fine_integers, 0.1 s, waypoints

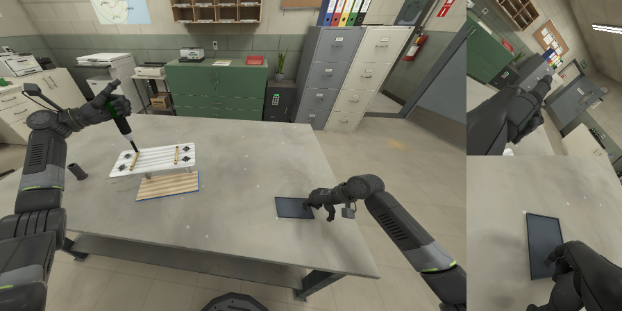R 462 -276 790, -10 -18 -98, 52 83 -20, 47, tips 15 4 123, 15 89 124, 6 44 74, -10 41 66, -21 39 59. L 549 411 1173, 5 -100 1, -99 -5 -13, 0, tips 65 -95 80, 22 -37 71, 5 -38 74, -11 -34 73, -28 -44 76. Base. Head 7 38. Camera 103 11 1375, 75 10 -65, 13 -99 -1
46235,-27611,78971,-8520,-29587,3081,4698,1513,444,12310,1461,8903,12390,579,4382,7407,-979,4064,6554,-2138,3880,5944,54946,41096,117293,11808,-12765,13384,0,6501,-9518,7975,2189,-3700,7144,540,-3753,7441,-1126,-3439,7321,-2848,-4361,7571,0,0,0,1288,6587

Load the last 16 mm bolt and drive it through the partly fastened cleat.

46976,-27358,78979,-8541,-29584,2996,4665,1508,370,12311,1460,8898,12393,577,4383,7417,-1055,4068,6489,-2108,3973,5867,55140,41121,116705,11713,-12517,13393,52,6396,-9570,7982,2184,-3779,6744,560,-3885,6878,-1080,-3541,6955,-2862,-4333,7414,22,-16,-3,1352,6587
